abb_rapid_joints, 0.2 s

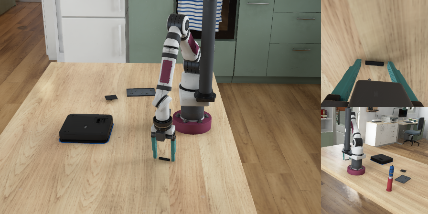R joints -68 40 116 -11 38 -13, 123 299 18, -5 -13 -99, 95 -32 -1, 60. Camera 144 1802 893, 0 -91 -41, -100 0 1
MoveAbsJ [-67.9,39.8,115.7,-10.5,37.7,-12.9], vmax, fine, tool0;
g_MoveTo 59.8;

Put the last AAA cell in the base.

MoveAbsJ [-67.9,39.6,115.7,-10.6,37.9,-12.9], vmax, fine, tool0;
g_MoveTo 19.8;
